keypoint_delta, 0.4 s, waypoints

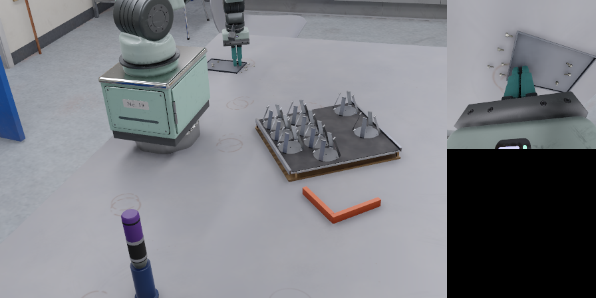R -7 797 1899, 0 100 0, -100 0 -5, 7. Camera 812, -4 52 85, 100 7 0

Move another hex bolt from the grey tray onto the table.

R500495500493499500507499500
